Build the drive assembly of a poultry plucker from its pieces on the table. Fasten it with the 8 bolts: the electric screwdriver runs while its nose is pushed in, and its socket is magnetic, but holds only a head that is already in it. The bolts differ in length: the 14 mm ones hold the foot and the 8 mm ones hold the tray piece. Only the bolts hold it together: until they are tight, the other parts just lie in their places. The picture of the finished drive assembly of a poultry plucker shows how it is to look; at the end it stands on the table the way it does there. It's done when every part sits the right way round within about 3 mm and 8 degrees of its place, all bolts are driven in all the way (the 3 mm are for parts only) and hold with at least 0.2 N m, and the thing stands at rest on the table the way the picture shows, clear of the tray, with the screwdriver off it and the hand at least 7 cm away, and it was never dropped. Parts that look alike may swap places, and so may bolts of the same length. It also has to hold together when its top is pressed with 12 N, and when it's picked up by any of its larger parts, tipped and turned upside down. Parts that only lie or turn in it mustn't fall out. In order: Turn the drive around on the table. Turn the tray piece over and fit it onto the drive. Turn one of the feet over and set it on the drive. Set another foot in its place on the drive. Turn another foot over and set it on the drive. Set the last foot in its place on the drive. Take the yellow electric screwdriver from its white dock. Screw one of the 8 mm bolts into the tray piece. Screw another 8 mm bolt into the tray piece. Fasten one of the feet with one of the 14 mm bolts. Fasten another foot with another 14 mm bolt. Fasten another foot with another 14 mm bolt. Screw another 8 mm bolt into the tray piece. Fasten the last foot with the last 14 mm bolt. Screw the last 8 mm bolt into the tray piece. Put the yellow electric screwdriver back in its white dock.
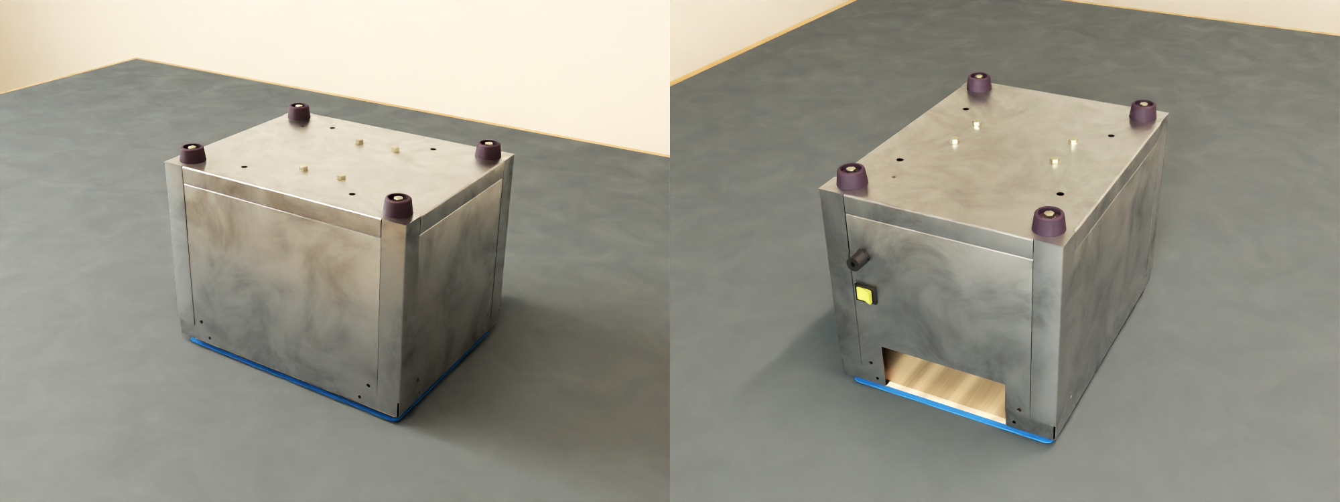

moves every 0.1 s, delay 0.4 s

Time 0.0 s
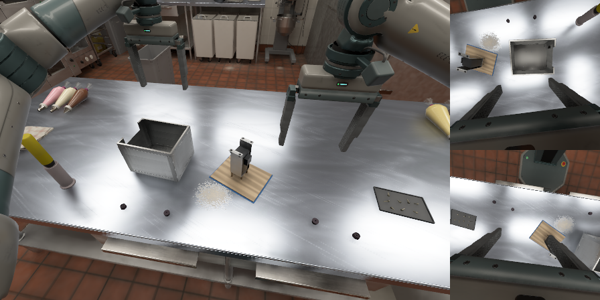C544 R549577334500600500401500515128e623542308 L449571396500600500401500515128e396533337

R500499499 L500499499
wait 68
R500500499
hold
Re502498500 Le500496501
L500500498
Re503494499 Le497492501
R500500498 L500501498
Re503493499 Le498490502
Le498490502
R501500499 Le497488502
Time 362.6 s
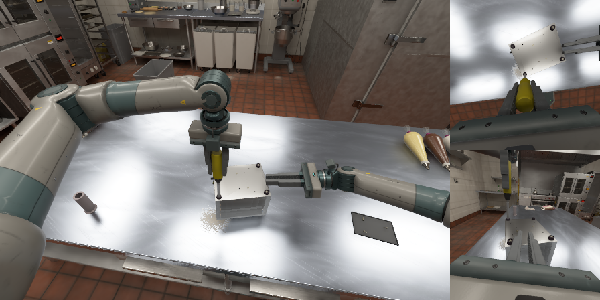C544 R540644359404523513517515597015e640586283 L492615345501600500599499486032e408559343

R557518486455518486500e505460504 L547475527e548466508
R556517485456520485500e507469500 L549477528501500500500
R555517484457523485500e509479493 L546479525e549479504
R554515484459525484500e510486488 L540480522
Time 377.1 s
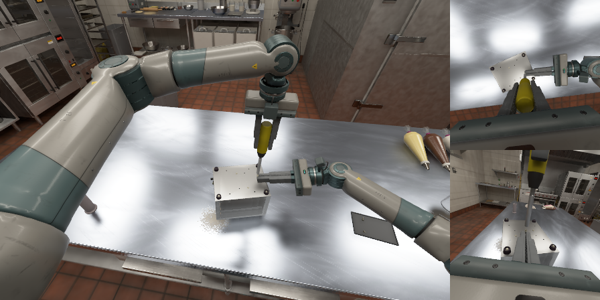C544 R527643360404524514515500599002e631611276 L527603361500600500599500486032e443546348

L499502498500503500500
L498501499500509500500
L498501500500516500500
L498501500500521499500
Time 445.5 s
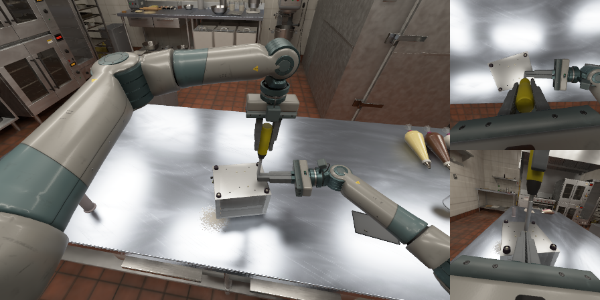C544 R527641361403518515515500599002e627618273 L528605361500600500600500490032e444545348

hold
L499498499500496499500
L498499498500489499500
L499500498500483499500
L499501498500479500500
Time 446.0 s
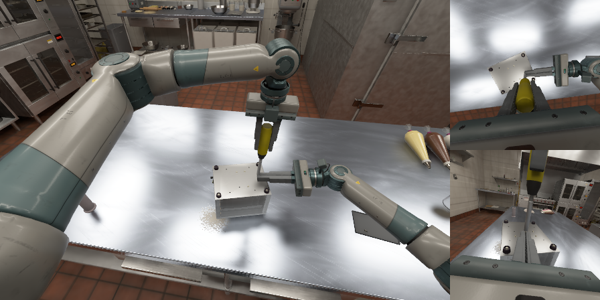C544 R527641361403518515515500599002e627618273 L528605361500600500599500485032e444545348

L500501498500477500500
L501501499500477500500
L500500500500477499500
L499500500500477499500
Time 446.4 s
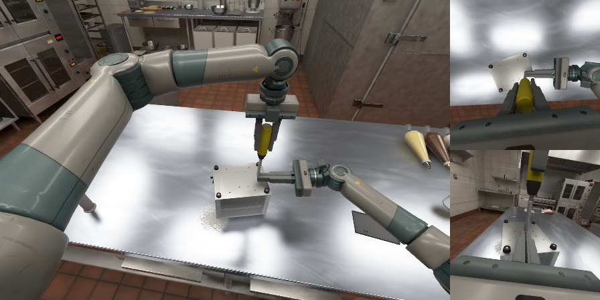C544 R527641360403518515515500599002e627618273 L527605361500600500600500500032e444545348

L498500500500476499500
L497499499500476499500
hold
L499500498500498499500
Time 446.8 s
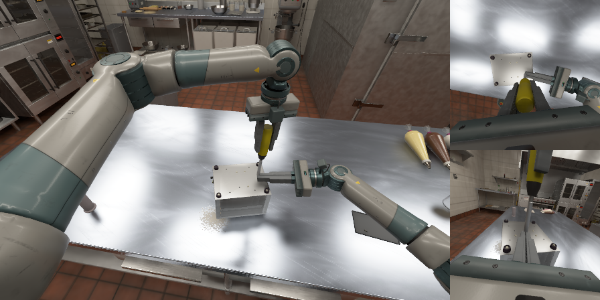C544 R527641361403518515515500599001e627618273 L528606361500600500597500526032e444545348

L499500498500515500500
L500500498500532500500
L500499499500543500500
L499499499500550499500
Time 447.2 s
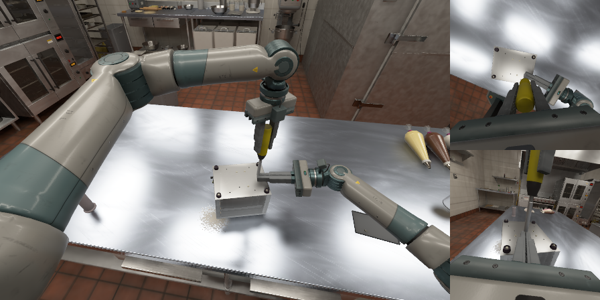C544 R527641361403518515515500599001e627618274 L527606361500600500590500544032e444545348

L498499499500552499500
L498500498500552499500
L498500498500552499500
L499499499500553500500
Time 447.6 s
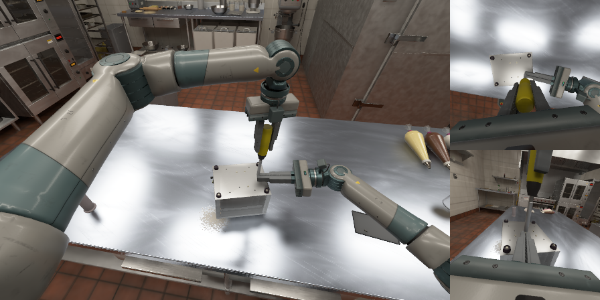C544 R527641361403518515515500599001e627618274 L528606361500600500600500504032e444545348

L499499499500546500500
L499499499500530500500
hold
hold
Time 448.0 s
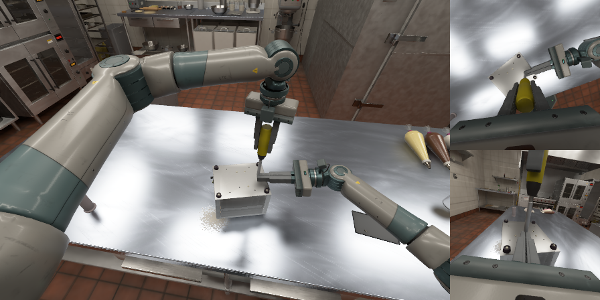C544 R527641361403518515515500599001e627618274 L528606361500600500586500448032e444546348

hold
hold
R499498499500500501500
L499499499500495500500
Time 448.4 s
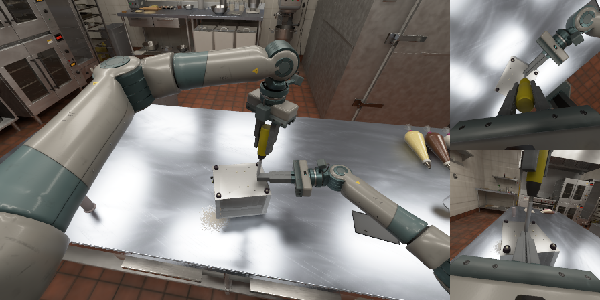C544 R527641361403518515515500599001e627618274 L528606361500600500569500428032e444547348

L499498499500484500500
L499498499500473500500
L499498499500465500500
L499498499500462499500
L499498498500461499500
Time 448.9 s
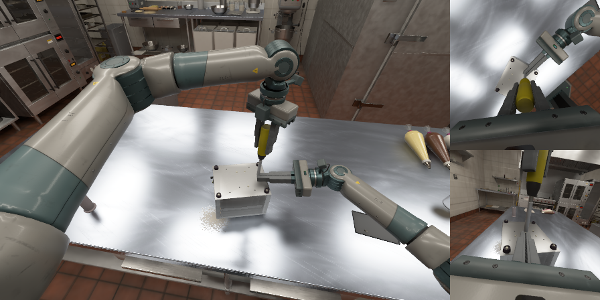C544 R527641361403517515515501599001e627618273 L528606361500600500571500430032e444546348

L499498498500466500500
L499499498500477500500
hold
hold
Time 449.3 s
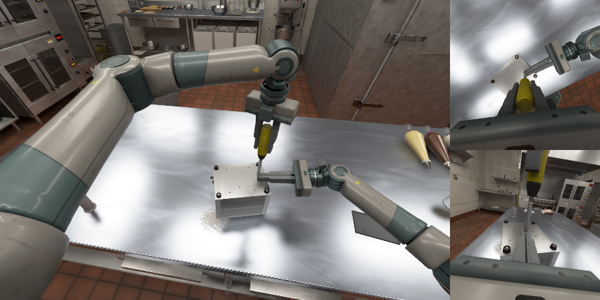C544 R527641361403517515515501599001e627618273 L528605361500600500592500461032e444546348

hold
hold
Le501506500
L499498499
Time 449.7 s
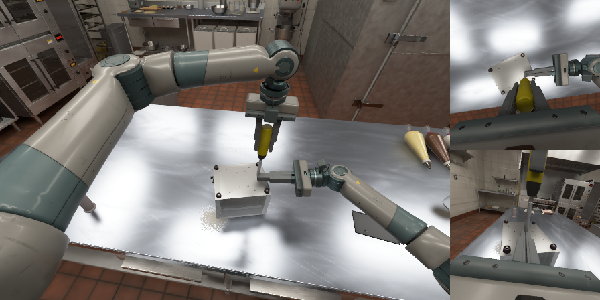C544 R527641361403517515515501599001e627618273 L528606361500600500599500485032e444546348

R499499499500500500514
R499499499500500500508
hold
hold
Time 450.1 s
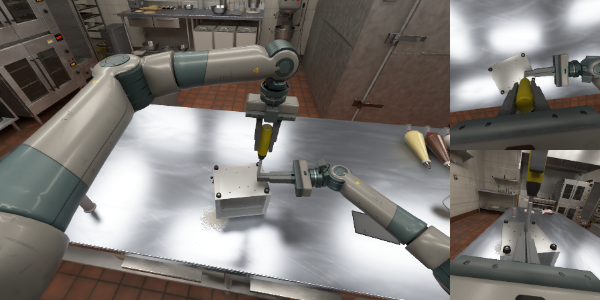C544 R527641361403517515515501599001e627618273 L528605361500600500599500485032e444546348

L498498499
hold
hold
hold
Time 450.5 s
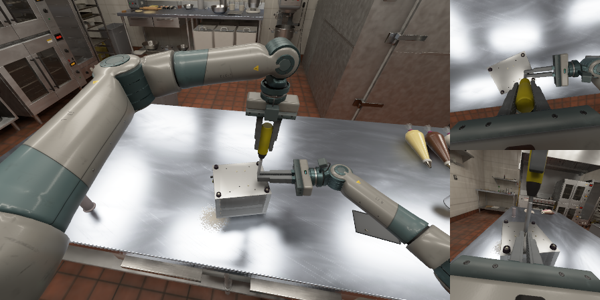C544 R527640361403517515515501599008e627618273 L528605361500600500599500485032e444546348

L498498499
L496497499
L492496500
L487495502
R498499499500500500504 L479495505
L470495509
R499499499500500500503 L462496513
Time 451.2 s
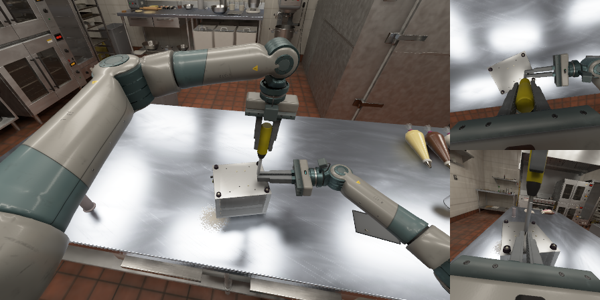C544 R527640361403517515515501599008e627618273 L527604361500600500599500485032e443546348

L456498516
L453499518
L452499519
L452499519
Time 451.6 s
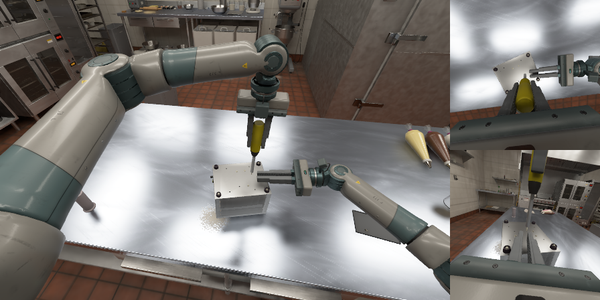C544 R527640361403517515515501599015e627618274 L519603364500600500599500485032e436545348

L452499520
L456500519
L461502516
L471504512
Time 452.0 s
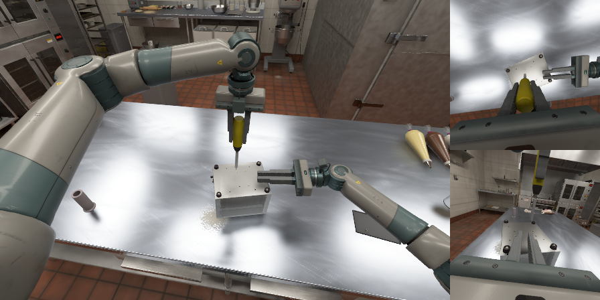C544 R527640361403517515515501599015e628618273 L504604370500600500599500485032e423546346

L481506507
L490506503
L495505501
L498504500
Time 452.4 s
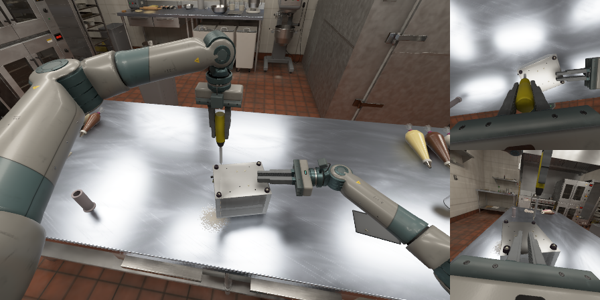C544 R528640361403517515515501599015e628618273 L491605376500600500599500485032e413548344

L499502499
hold
hold
hold
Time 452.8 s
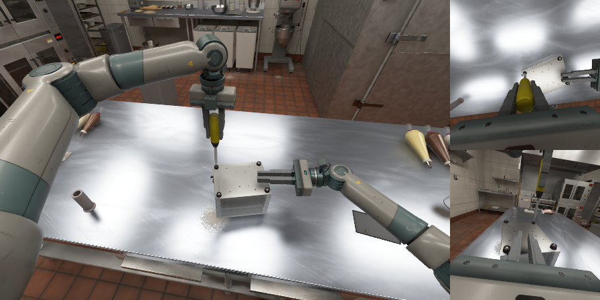C544 R527640361403517515515501599015e628618273 L489607377500600500599500485032e411549344

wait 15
L500499498
hold
L500501498
L500502499
L500502499
L500502499
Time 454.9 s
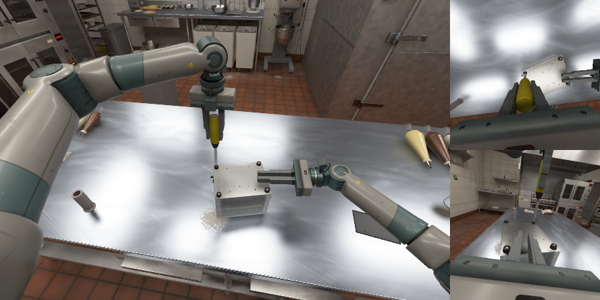C544 R527640361403517515515501599015e628618273 L489608377500600500599500485032e411549344

hold
L500500498
L499501499
R499499499
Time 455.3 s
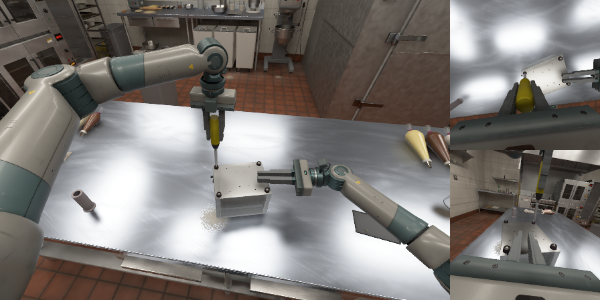C544 R527640361403517515515501599015e628618273 L489609377500600500599500485032e411550344

L499498499
hold
hold
hold
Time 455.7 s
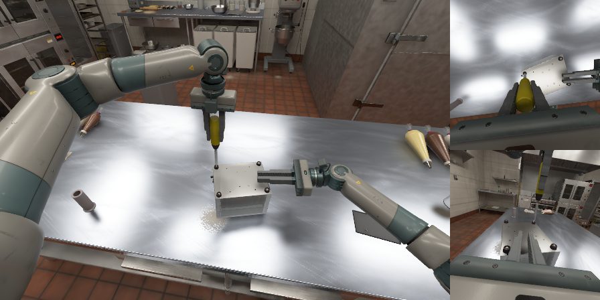C544 R527640361403517515515501599015e628618274 L489609377500600500599500485032e411550344

hold
hold
hold
hold
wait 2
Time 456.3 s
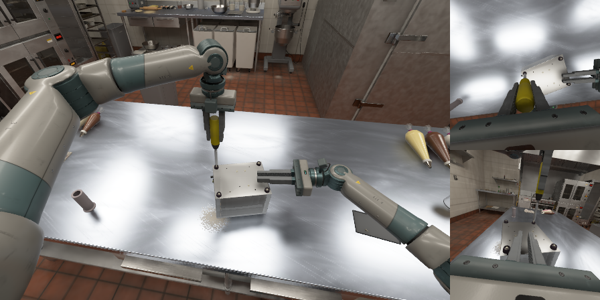C544 R527640361403517515515501599015e628618273 L489609377500600500599500485032e411550344

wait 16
L500498499
L500497499
L500496499
L500496499
hold
L500498499
L500499499
L499500499
L499501499
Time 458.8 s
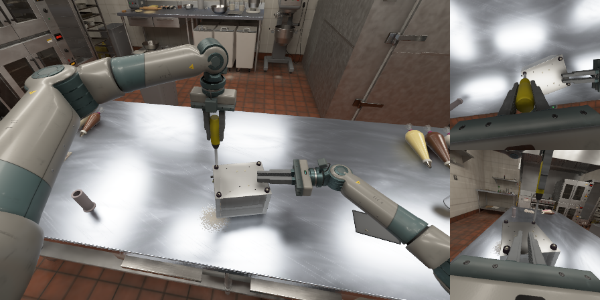C544 R527640361403517515515501599015e628618273 L489609377500600500599500485032e411550344

L499501499
hold
L499498499
hold
hold
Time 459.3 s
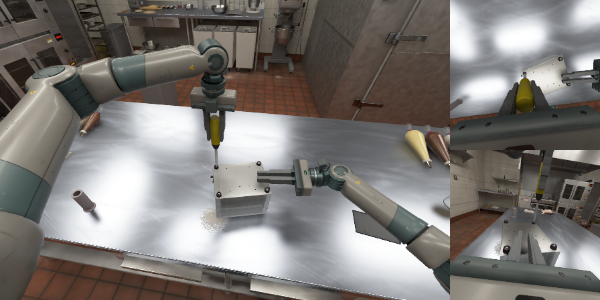C544 R527640361403517515515501599015e628618273 L489609377500600500599500485032e411550344

hold
hold
hold
hold
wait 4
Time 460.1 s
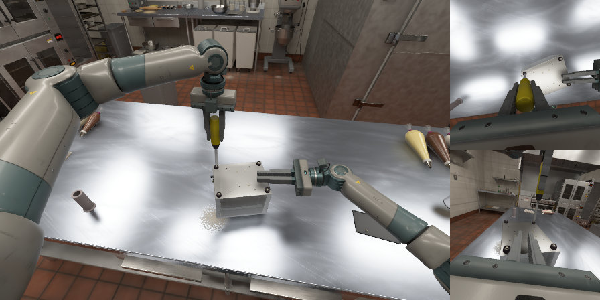C544 R527640361403517515515501599015e628618273 L489609377500600500599500485032e411550344

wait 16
L500496499
L500495498
hold
hold
hold
L499499499
L499500499
L499501499
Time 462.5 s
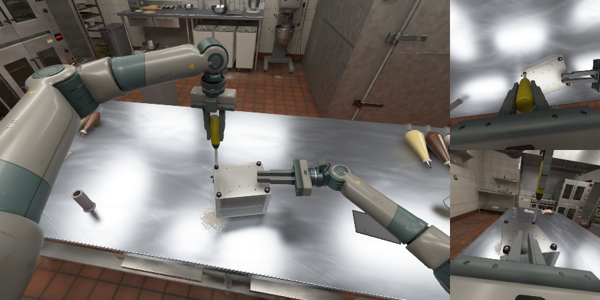C544 R527640361403517515515501599015e628618273 L489608377500600500599500485032e411550344

hold
L500500499
L500500498
L500501498
L499498499
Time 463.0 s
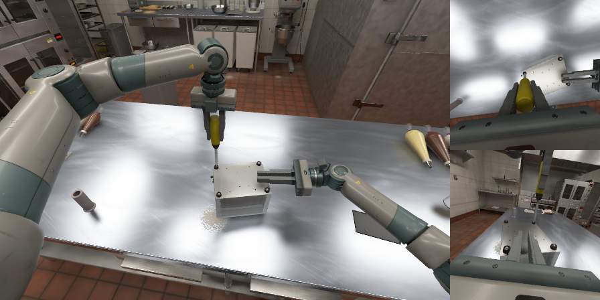C544 R527640361403517515515501599015e628618273 L489609377500600500599500485032e411550344

L499498499
hold
hold
hold
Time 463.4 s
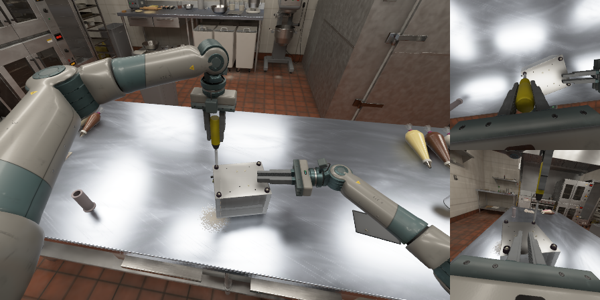C544 R527640361403517515515501599015e628618274 L489609377500600500599500485032e411550344

hold
hold
hold
hold
hold
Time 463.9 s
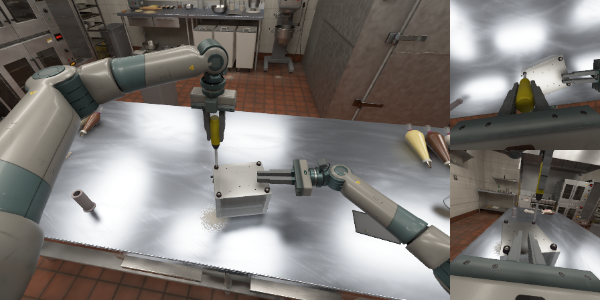C544 R527640361403517515515501599015e628618273 L489609377500600500599500485032e411550344

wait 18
L500497498
L500496498
L499496498
hold
hold
L499498499
L499499499
L499500499
L499501499
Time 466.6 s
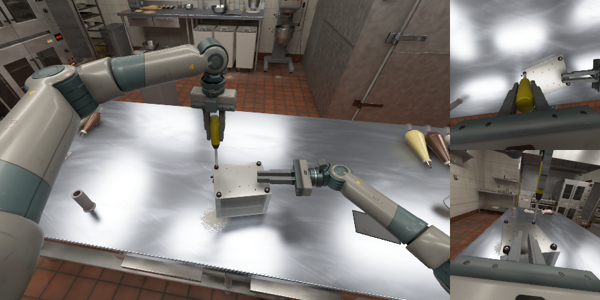C544 R527640361403517515515501599015e628618273 L489609377500600500599500485032e411550344

hold
L499500499
L499498499
hold
hold
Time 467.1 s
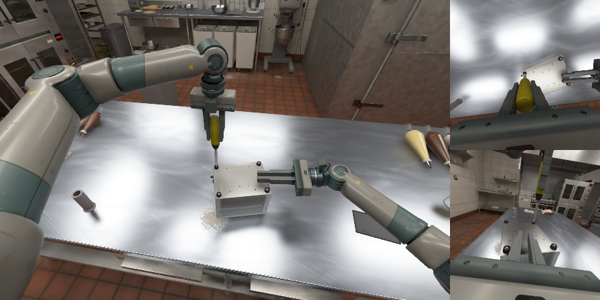C544 R527640361403517515515501599015e628618273 L489609377500600500599500485032e411550344

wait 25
L500496499
hold
L499496499
hold
hold
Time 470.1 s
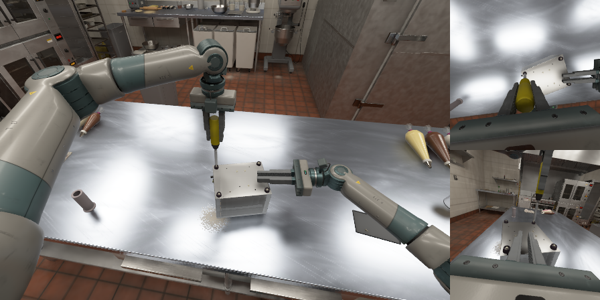C544 R527640361403517515515501599015e628618273 L489609377500600500599500485032e411550344

hold
L499499498
L500500498
hold
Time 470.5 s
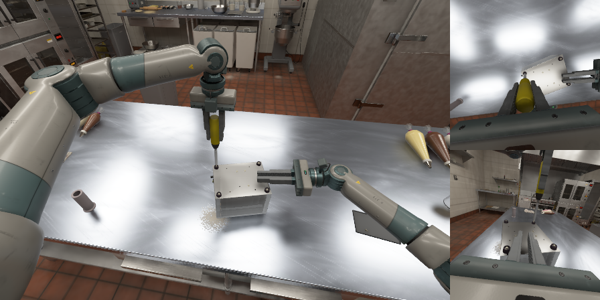C544 R527640361403517515515501599015e628618273 L489609377500600500599500485032e411550344

L500500499
L499500499
L499501499
L499501499
L499498499
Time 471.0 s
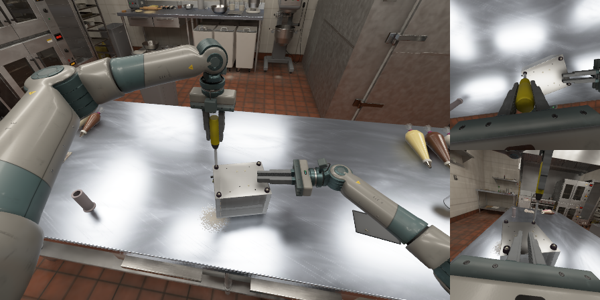C544 R527640361403517515515501599015e628618273 L489609377500600500599500485032e411550344

hold
hold
L500497498
hold
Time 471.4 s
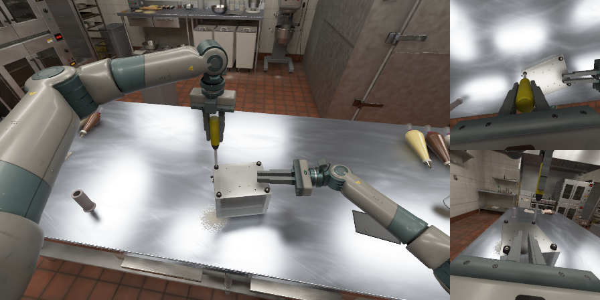C544 R527640361403517515515501599015e628618273 L489610377500600500599500485032e411551344

hold
hold
hold
hold
hold
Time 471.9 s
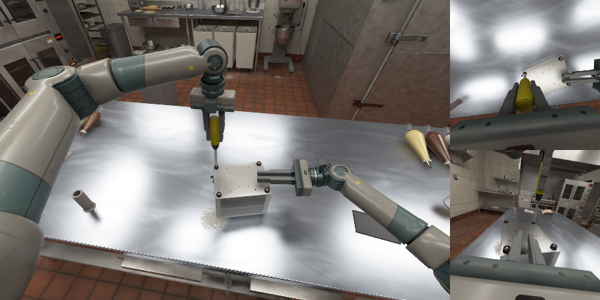C544 R527640361403517515515501599015e628618273 L489609377500600500599500485032e411550344

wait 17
L499497499
L499496499
hold
L500497500
hold
L500498499
hold
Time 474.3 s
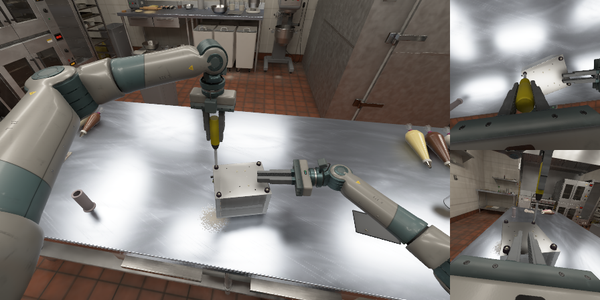C544 R527640361403517515515501599015e628618273 L489609377500600500599500485032e411550344

L499499499
hold
L499500499
L499500499
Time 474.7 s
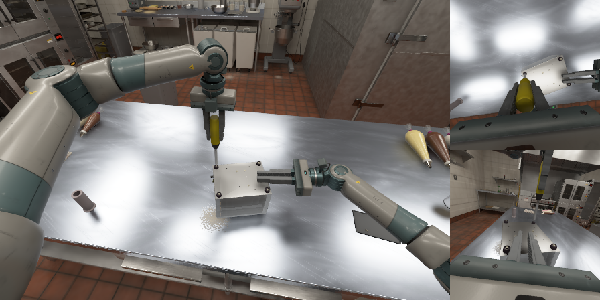C544 R527640361403517515515501599015e628618273 L489609377500600500599500485032e411550344

L499501498
L499498499
hold
hold
hold
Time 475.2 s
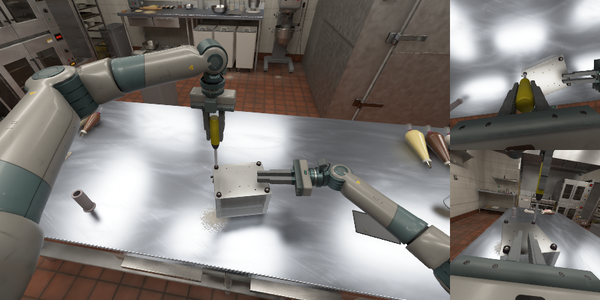C544 R527640361403517515515501599015e628618273 L489609377500600500599500485032e411550344

L500498498
hold
hold
hold
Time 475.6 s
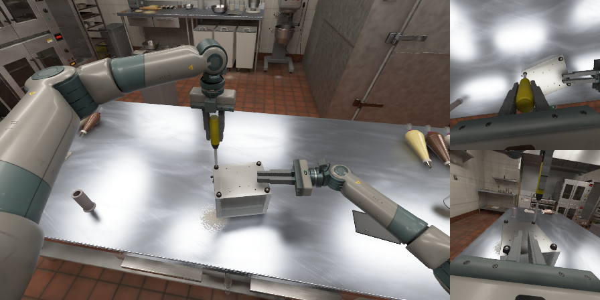C544 R527640361403517515515501599015e628618273 L489609377500600500599500485032e411550344

L499498499
hold
hold
hold
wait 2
